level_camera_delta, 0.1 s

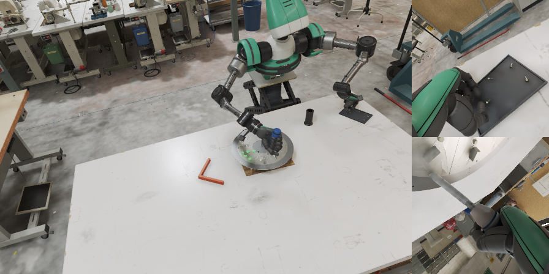R 195 893 871, 15 8 -98, 90 40 17, 0, tips 35 64 103, 20 37 69, 6 36 69, -9 32 64, -22 30 62. L 692 1050 1312, 0 100 0, -84 0 -54, 2, tips 17 -35 107, 18 -60 108, 6 -43 74, -9 -40 66, -22 -39 60. Base. Camera 1064, -8 66 75, 99 13 0

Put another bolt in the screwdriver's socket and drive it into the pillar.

R484484497502500484500t499502499i502506487m501507488r499510491l501509487 L500500500500500500499t500500500i499501499m500500500r500500500l501500499
